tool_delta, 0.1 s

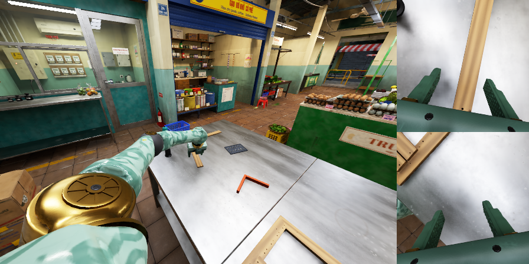R 462 456 -155, -2 98 20, 99 0 10, 64. L -20 529 702, -12 91 40, 96 0 27, 72. Base. Head 54 27. Camera 592, 0 46 89, 100 0 0

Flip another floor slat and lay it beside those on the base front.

R500500500 L497504506500500500490
